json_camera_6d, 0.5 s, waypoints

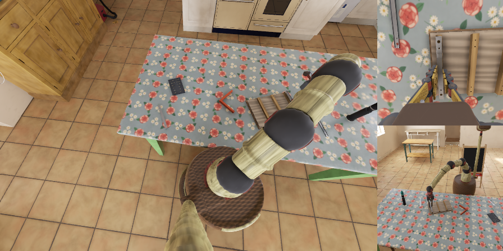R 708 -166 977, 1 41 91, -97 22 -9, 14. Base. Camera 1649, 0 -40 -91
{"arm": {"position": [0.708, -0.166, 0.977], "rotation": [0.232, 0.885, -0.403, -0.973, 0.216, -0.087], "gripper": 0.014}, "base": [0.000, 0.000, 0.000]}

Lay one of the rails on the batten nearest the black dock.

{"arm": {"position": [0.707, -0.165, 0.979], "rotation": [0.232, 0.884, -0.405, -0.973, 0.213, -0.094], "gripper": 0.000}, "base": [0.000, 0.000, 0.000]}
